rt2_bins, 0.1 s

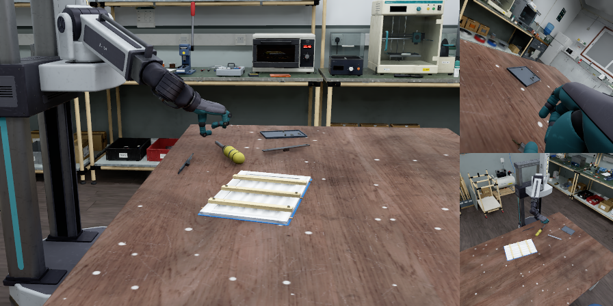R 532 -211 811, 20 21 -96, 84 47 28, 19, tips 17 21 106, 17 75 105, 6 36 87, -9 32 78, -18 32 70. Base. Camera 702 -1774 1165, -8 96 -26, 100 8 0

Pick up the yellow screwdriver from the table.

0 130 126 130 122 133 126 201 128 128 128 128 128 128 128 128 128 128 128 128 128 128 128 128 128 128
